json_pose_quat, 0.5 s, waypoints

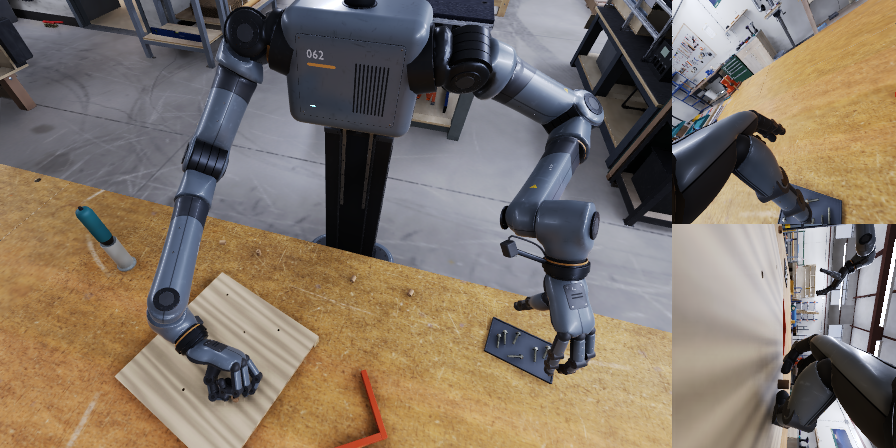R 672 -88 798, 70 37 -61, -29 93 22, 13, tips 17 26 107, 26 67 109, 6 43 75, -13 40 66. L 456 446 951, 0 0 -100, -90 -43 0, 96, tips 17 13 122, 29 -106 123, 6 -107 125, -18 -107 121. Base. Camera 780 136 1542, -63 -15 -76, -25 97 2
{"right": {"position": [0.672, -0.088, 0.798], "rotation": [0.408, -0.088, 0.894, 0.164], "gripper": 0.013, "thumb": [0.017, 0.026, 0.107], "index": [0.026, 0.067, 0.109], "middle": [0.006, 0.043, 0.075], "ring": [-0.013, 0.040, 0.066]}, "left": {"position": [0.456, 0.446, 0.951], "rotation": [0.002, 0.845, -0.534, 0.000], "gripper": 0.096, "thumb": [0.017, 0.013, 0.122], "index": [0.029, -0.106, 0.123], "middle": [0.006, -0.107, 0.125], "ring": [-0.018, -0.107, 0.121]}, "base": [0.000, 0.000, 0.000]}

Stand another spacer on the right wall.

{"right": {"position": [0.672, -0.086, 0.826], "rotation": [0.405, -0.081, 0.897, 0.159], "thumb": [0.018, 0.025, 0.107], "middle": [0.006, 0.043, 0.074], "ring": [-0.013, 0.041, 0.066]}}
